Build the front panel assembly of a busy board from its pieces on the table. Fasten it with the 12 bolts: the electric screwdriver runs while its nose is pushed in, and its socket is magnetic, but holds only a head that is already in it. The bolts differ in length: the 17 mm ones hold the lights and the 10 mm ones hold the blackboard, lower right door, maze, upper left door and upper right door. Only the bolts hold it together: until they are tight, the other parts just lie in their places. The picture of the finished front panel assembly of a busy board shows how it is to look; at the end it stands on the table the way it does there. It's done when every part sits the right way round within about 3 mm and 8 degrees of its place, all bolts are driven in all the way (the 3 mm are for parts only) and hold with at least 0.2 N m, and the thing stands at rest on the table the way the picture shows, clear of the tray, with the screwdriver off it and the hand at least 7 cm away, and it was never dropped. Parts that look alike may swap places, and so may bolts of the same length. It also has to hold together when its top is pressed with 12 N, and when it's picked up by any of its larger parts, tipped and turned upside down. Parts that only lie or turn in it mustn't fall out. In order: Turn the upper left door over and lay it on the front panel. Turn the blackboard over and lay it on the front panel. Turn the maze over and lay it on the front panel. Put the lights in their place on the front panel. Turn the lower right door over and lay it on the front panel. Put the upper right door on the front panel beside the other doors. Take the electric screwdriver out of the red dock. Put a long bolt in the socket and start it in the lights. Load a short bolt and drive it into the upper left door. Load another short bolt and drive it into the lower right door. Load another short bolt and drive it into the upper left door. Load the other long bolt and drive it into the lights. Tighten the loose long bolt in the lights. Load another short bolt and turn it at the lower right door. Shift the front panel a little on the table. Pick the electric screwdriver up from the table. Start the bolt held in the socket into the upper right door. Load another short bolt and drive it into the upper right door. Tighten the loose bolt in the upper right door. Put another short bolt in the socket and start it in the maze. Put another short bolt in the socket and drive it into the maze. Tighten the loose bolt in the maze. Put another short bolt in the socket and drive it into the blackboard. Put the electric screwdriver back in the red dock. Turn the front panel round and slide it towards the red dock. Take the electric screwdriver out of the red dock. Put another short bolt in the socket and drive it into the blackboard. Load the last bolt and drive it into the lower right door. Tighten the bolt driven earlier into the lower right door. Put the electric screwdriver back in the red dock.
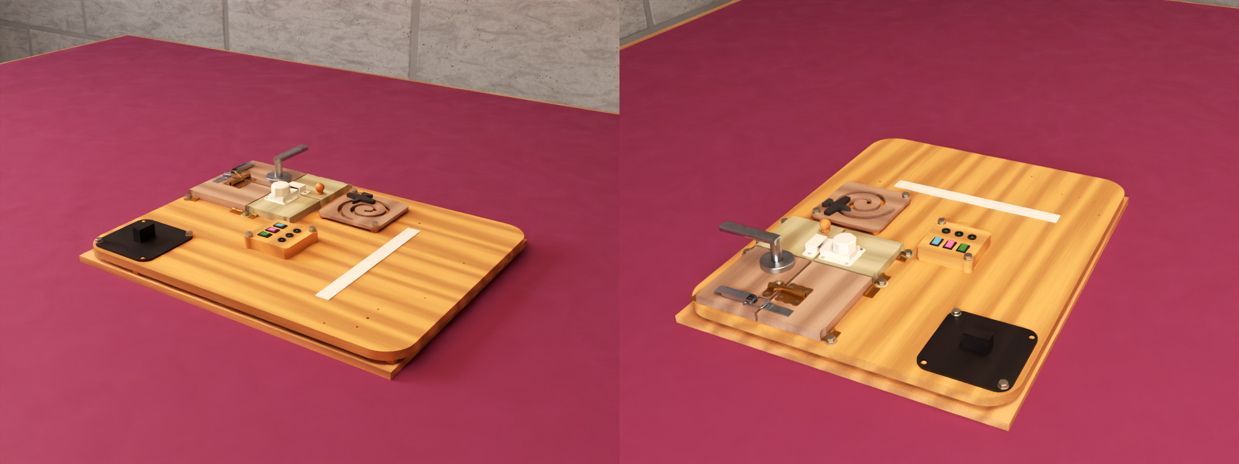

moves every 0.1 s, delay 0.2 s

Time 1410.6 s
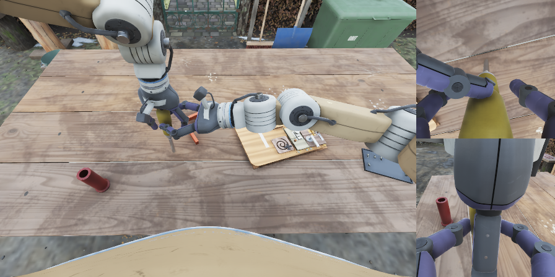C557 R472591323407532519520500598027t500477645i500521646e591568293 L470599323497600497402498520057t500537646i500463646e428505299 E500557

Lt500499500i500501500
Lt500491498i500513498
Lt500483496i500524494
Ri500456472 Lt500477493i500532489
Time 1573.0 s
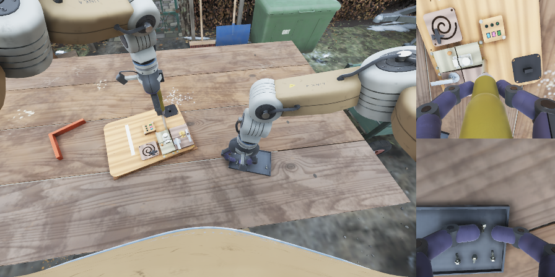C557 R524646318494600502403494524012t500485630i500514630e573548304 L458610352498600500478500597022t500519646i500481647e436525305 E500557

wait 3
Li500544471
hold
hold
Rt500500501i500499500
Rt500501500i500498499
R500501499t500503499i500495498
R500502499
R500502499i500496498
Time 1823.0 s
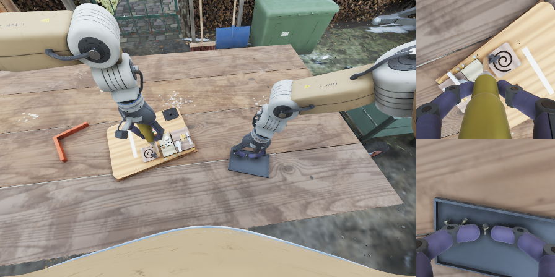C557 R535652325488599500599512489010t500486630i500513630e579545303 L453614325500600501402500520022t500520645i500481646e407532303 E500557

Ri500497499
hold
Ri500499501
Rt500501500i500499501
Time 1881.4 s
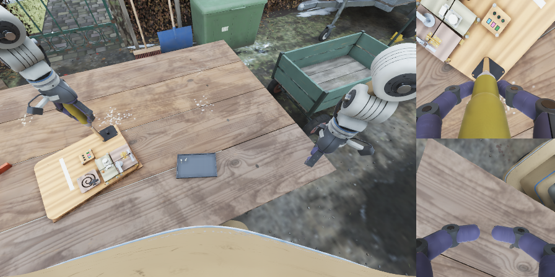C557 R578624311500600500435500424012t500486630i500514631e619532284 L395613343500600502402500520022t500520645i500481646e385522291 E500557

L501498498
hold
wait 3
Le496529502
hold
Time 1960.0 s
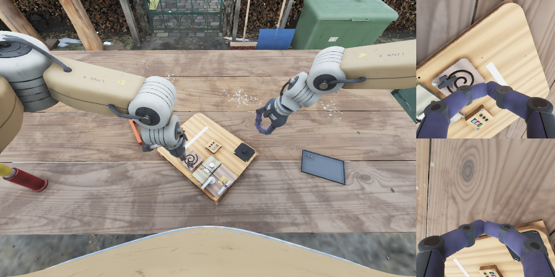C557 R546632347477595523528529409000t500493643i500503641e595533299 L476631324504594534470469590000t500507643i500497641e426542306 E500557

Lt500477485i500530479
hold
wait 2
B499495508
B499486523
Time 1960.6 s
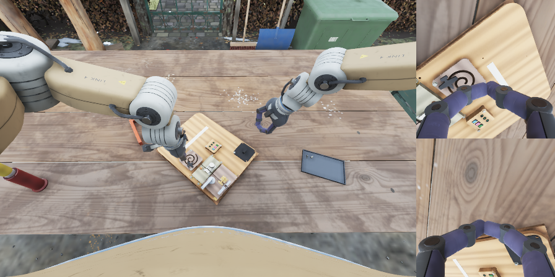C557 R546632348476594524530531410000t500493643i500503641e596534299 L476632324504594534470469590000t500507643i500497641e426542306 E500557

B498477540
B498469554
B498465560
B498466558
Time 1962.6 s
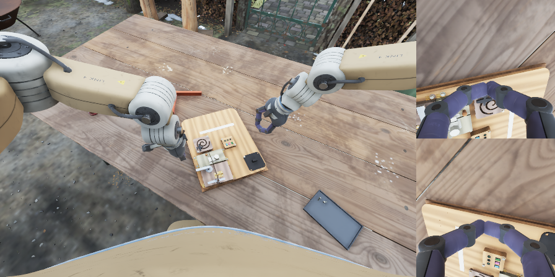C557 R545632348476594524530530410000t500493643i500503641e595534299 L476632324504594533470469590000t500507643i500497641e426542306 E500557

hold
hold
hold
hold
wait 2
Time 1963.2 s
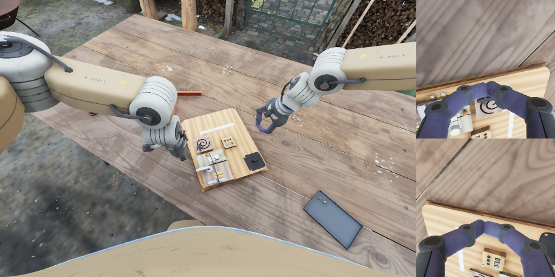C557 R546632348476594524530531410000t500493643i500503641e596534299 L476632324504594534470469590000t500507643i500497641e426542306 E500557

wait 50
R500500499 L499500499
R500503499 L499503500
R499506499 L499507501
R499509500 L500511502
R499512500 L500514502
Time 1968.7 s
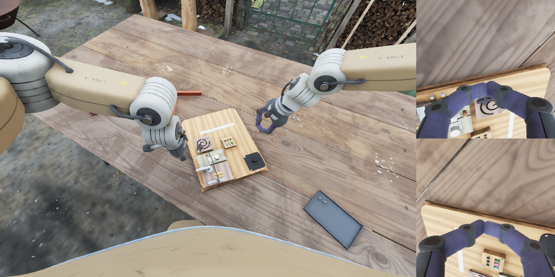C557 R546633348476594524530530410000t500493643i500503641e595535299 L476632324504594534470469590000t500507643i500497641e426543306 E500557

R499513499501500499500 L501514502
R498513499 L501515501500501500500
R497516498 L502516501
R497515498 L502514500
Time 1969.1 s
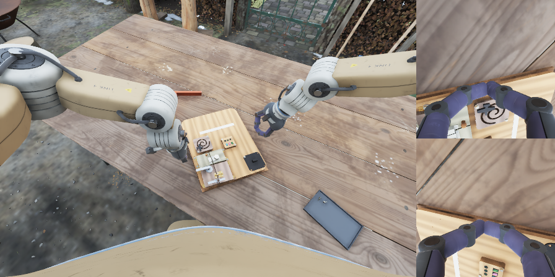C557 R546638348477594524530531410000t500493643i500503641e594539300 L476638326503594533470469590000t500507643i500497641e427547305 E500557

R496511497 L503511500
R495506497 L504507500
R495502497 L504502500
R494499498 L505499501
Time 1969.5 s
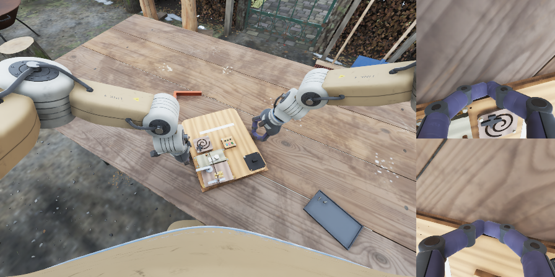C557 R544645348477594524530531410000t500493643i500503641e592544300 L478645326504594533471469591000t500507643i500497641e429552304 E500557

R494498497 L506498501
R495498497 L505498500
R495498497 L504498500
R494498497 L505498500
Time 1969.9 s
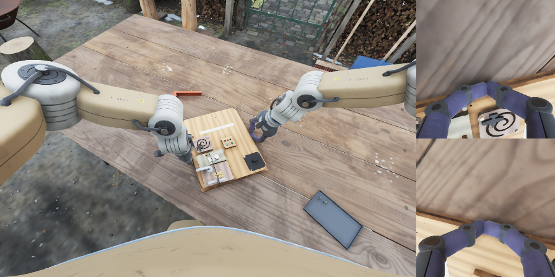C557 R542646347477594525530531410000t500493643i500503641e590544301 L480646327504594533471469591000t500507643i500497641e431552304 E500557

R493498497 L506498500
hold
R492499497
hold
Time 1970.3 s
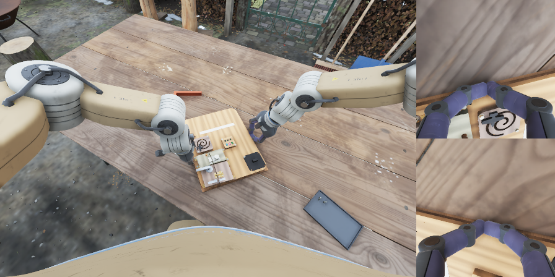C557 R542646347478594525530531410000t500493643i500503641e590544301 L481646327503594533471469591000t500507643i500497641e432553304 E500557

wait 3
L506498501
R492498497 L505498503
R491498498 L504498505501501499500t500477486
R489498500500501502500 L501498510501503499500
R487498502500502502500 L498498514501504499500
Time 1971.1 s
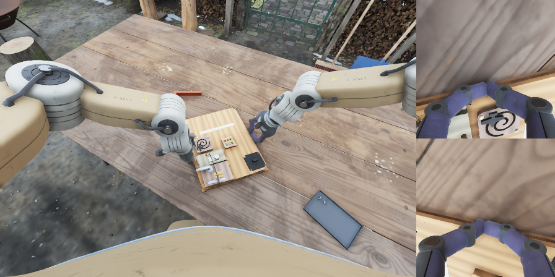C557 R542646348478594525530531410000t500493643i500503641e590544301 L480646328503594533471469591000t500506643i500497641e432553304 E500557

R484498504500503501500 L496498518501504499500
R483498505500504501500t500523486 L494497521501504499500
R482499506500505501500 L493497523501506499500i500531479
R482499506500505502500 L493497523501506499500
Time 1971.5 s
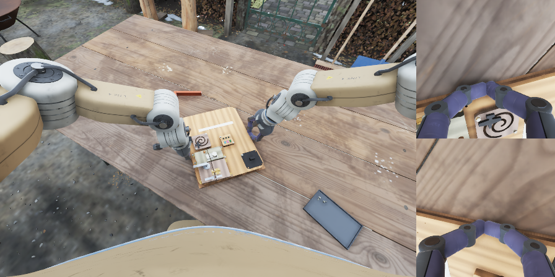C557 R540646350480594526525531408000t500494643i500503641e587545302 L477646334504594533476469592000t500506643i500497641e429552305 E500557

R482499505500505502500 L494497522500506498500t500477486
R483499506500505501500 L494497523500506498500
R482499507500505501500 L493497524501506499500
R482499507500505501500 L494497523501506499500
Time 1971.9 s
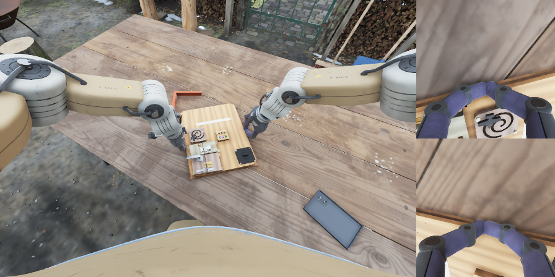C557 R537646354482594528517531407000t500494643i500503641e582546303 L473646343507595532484470594000t500506643i500496642e425550305 E500557

R482499506500505501500 L494497522501506499500
R482499506500505501500 L494497523501506499500i500532478
R483499506500505502500 L495497522501506499500
R484498506500505502500 L496498521501506499500
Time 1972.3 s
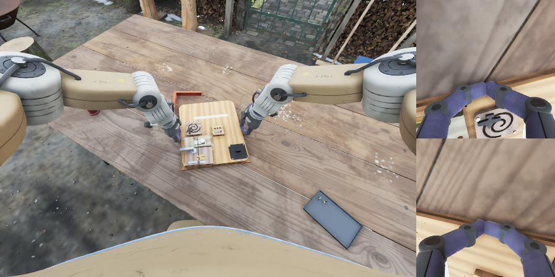C557 R533646358484594529510531405000t500494643i500503641e576548304 L469646352510594531491469595000t500506643i500496642e423549305 E500557

R485498505500504501500 L498498518501505499500
R486498503501503501500 L499498513501504499500
R488498501 L501497509501503499500
R489498500500501501500 L503497506500503499500
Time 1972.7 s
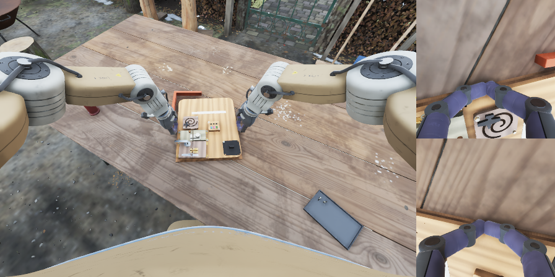C557 R530646360486595530503530405000t500494643i500503641e570550304 L465646359512594531498469595000t500506643i500496642e425550305 E500557

L504497503
R491499499
L505497500501500499500
hold
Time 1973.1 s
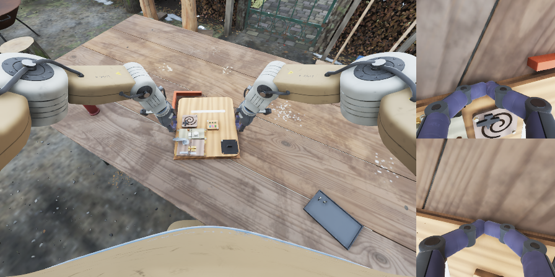C557 R529646361487595530501530405000t500494643i500503641e567550304 L464646362513594530501470595000t500506643i500496642e426550305 E500557

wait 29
R491499499 L505498501
R490499500 L504498502
R489499502 L503497504t500477485
R488499503501500502500 L502497505500501499500
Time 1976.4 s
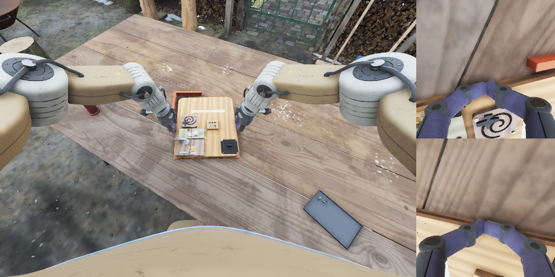C557 R529646362487595530501530405000t500494643i500503641e567550304 L464646363513594530500469595000t500506643i500496642e426550305 E500557

R487499504 L501497507501502499500
R487499504500500501500 L501497507501502499500
R487499505500500501500 L501497507
R487499505 L501498507
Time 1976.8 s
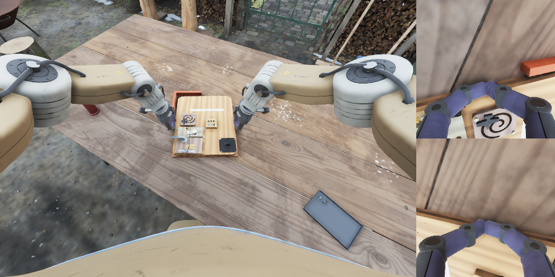C557 R527646364487594531500531405000t500494643i500503641e564551303 L463646365513594531501469595000t500506643i500496642e427551305 E500557

R488499504 L501498507500502499500
R488499503501500501500 L501497506
R488499503 L502497505
R489498501500500501500 L503497503
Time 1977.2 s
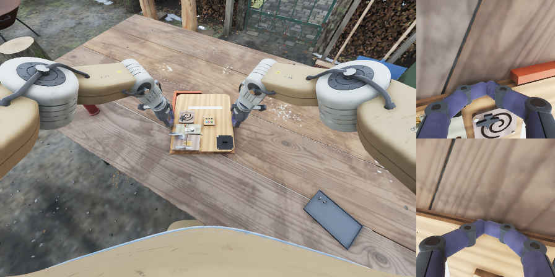C557 R525646367487594530499531405000t500494643i500503641e557553302 L461646369514594530502469595000t500506643i500496642e429552304 E500557

R489498500i500469479 L503497502
R489498500 L503498501
hold
Ri500468478
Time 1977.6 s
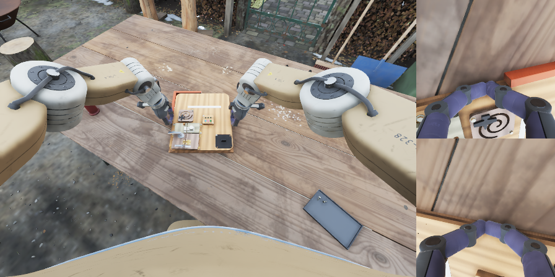C557 R524646369488595530498530405000t500495643i500504642e551555301 L460646371514594530503469595000t500506643i500496642e432553304 E500557

hold
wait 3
R490498498 L501498499
R492498498 L499497499
R496497498 L495497498
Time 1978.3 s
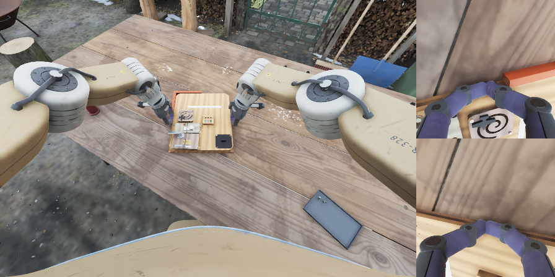C557 R524646369488595530498530405000t500495643i500504642e550555301 L460646372514594530503469595000t500506643i500496642e432553304 E500557

R501497498 L491496498
R505494496t500518490i500475485 L488494497t500482490i500525485
R508489494t500514493i500481490 L488490494t500508503i500490505
R509484491t500511494i500484492 L491485491t500513503i500485505
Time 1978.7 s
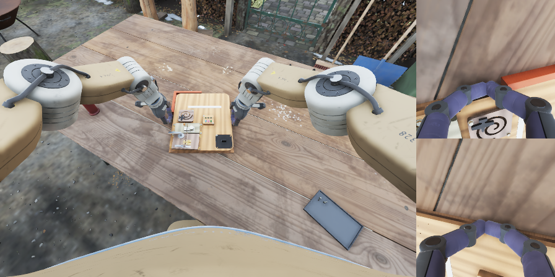C557 R525646368487594530498531405000t500494643i500504642e554554301 L458645371515594530503469595000t500506643i500496642e430552304 E500557

R507479489t500504498i500494498 L495480489t500509502i500489504
R505477488t500485502i500516504 L496478488t500513501i500484502
R504477488t500484502i500518504 L496476488t500507500i500492500e486480500
R504480489t500484502i500520504 L496479490t500510500i500488500
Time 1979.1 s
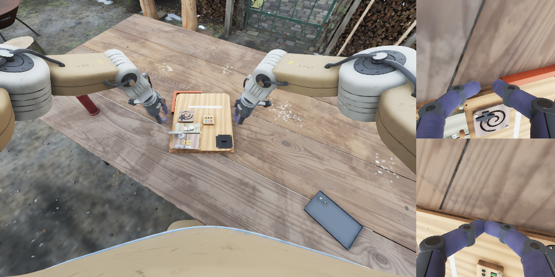C557 R528640366487594531498531405000t500493644i500504642e565548304 L455640369515594531503469595014t500516646i500486646e421546305 E500557

R502486492t500489501i500515502 L498485492
R501492495 L499492495
Lt500502500i500498500
R501498498 L500498498
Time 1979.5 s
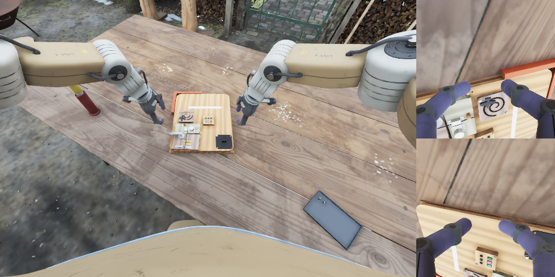C557 R529633362487594531498531405035t500474646i500525647e572542304 L453633365515594531503469595038t500527646i500473647e414540305 E500557

hold
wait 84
R501497497 L501497497
R501493493 L501493494
R500489488500503501500t500497500i500503500 L501489489500498499500t500503500i500497500
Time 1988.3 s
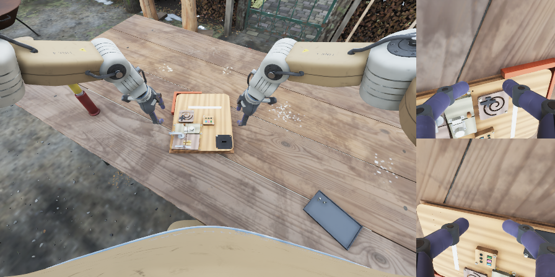C557 R529632362487594531498531405040t500472646i500528647e572542304 L453632365515594530503469595040t500529646i500472647e414539304 E500557

R498487482499507502500 L501487482499493498500
R496488479498512503500t500493500i500507500 L502488478498488497500t500507500i500493500
R493493477498518504500 L502492476497482496500t500505500
R492497477497522505500t500493500i500508500 L503496477497477495500t500508500i500492500
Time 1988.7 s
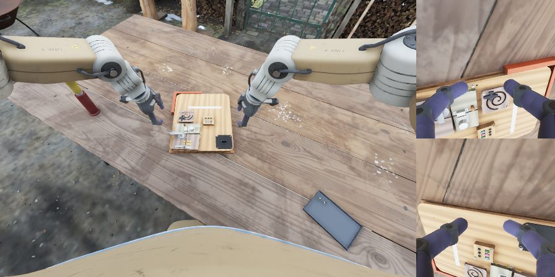C557 R529629358487594531493530405044t500469646i500530647e576539304 L454629361515594531498469595044t500531646i500470647e410537304 E500557

R491500478497525506500t500493500i500507500e495505501 L504500477496474494500t500506500i500493500
R491501479497526506500t500492500i500508500 L504501477496474494500t500508500i500492500e499505500
R490501478497526506500t500492500i500508500 L505501476497474494500t500507500i500492500
R490500478497525506500t500493500i500508500 L505500477497474494500t500508500i500492500
